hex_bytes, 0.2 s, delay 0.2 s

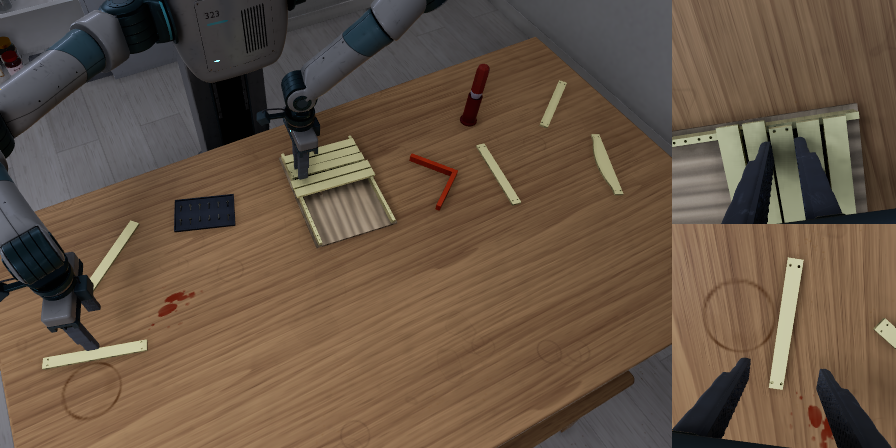R -455 1004 448, 1 100 0, -21 0 98, 72. L -70 1087 917, -2 100 -1, -35 0 94, 24. Base. Camera 1133, 2 82 57, 100 -2 0

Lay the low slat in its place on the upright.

8008008008008008006FC7FD801807800800800D37800800800
